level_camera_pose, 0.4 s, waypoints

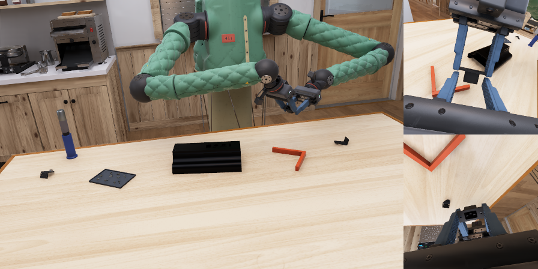R 306 454 1270, 48 80 36, -60 0 80, 48. L 324 472 1284, -73 39 -55, -60 -1 80, 46. Base. Camera 635, -3 39 92, 100 8 0
R577614567548580536440500580048 L581618571427539445440499580046 B500500500

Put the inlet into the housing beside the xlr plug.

R577614568548580536440500580038 L584616573427540445440500580046
